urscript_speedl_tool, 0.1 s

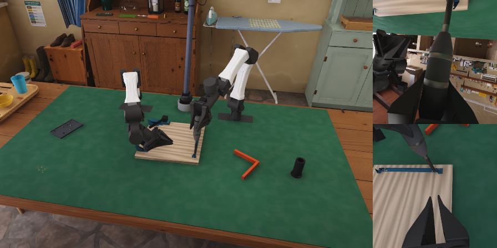R -71 820 1014, 71 71 6, 9 0 -100, 12. L 40 756 1030, -54 30 -79, 82 -5 -57, 35. Camera 916, 0 58 82, 100 0 0

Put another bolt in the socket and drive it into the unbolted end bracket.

speedl(in_tool([0.000, 0.000, 0.000, 0.00, 0.00, 0.00]), a=5) # right
rq_move(213) # right
speedl(in_tool([0.000, 0.000, 0.000, 0.00, 0.00, 0.00]), a=5) # left
rq_move(170) # left
